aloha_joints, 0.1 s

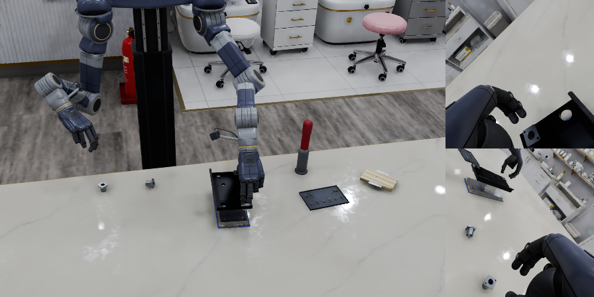R joints 63 17 -32 111 53 -98 -49, 423 -270 164, 14 11 -98, 76 63 18, 30, tips 15 24 125, 24 70 126, 6 69 126, -10 40 66, -21 39 59. L joints 20 63 -51 44 37 -59 9, 716 207 123, -3 1 -100, -100 9 3, 42, tips 15 -18 124, 24 -75 125, 6 -75 125, -10 -40 66, -21 -40 60. Torso joints 592. Base. Camera 1909 -132 1149, -80 18 -57, 20 98 2
[0.342, 1.092, -0.888, 0.773, 0.653, -1.023, 0.162, 0.44, 0.015, -0.018, 0.124, 0.024, -0.075, 0.125, 0.006, -0.075, 0.125, -0.010, -0.040, 0.066, -0.021, -0.040, 0.060, 1.098, 0.292, -0.560, 1.942, 0.926, -1.710, -0.856, 0.31, 0.015, 0.024, 0.125, 0.024, 0.070, 0.126, 0.006, 0.069, 0.126, -0.010, 0.040, 0.066, -0.021, 0.039, 0.059, 0.592, 0.000, 0.000, 0.000]

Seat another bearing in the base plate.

[0.342, 1.101, -0.884, 0.771, 0.657, -1.033, 0.157, 0.44, 0.015, -0.019, 0.124, 0.024, -0.076, 0.125, 0.006, -0.075, 0.125, -0.010, -0.040, 0.066, -0.021, -0.040, 0.060, 1.098, 0.292, -0.560, 1.941, 0.926, -1.710, -0.855, 0.31, 0.015, 0.024, 0.125, 0.024, 0.070, 0.126, 0.006, 0.069, 0.126, -0.010, 0.040, 0.066, -0.021, 0.039, 0.060, 0.592, 0.000, 0.000, 0.000]
